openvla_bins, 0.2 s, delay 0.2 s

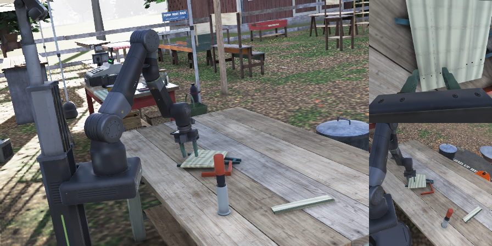R 28 154 1986, 20 95 24, 91 -9 -40, 53. Base. Camera 740, -11 -96 -27

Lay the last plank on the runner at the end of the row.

150 132 97 131 142 133 143 128 128 128
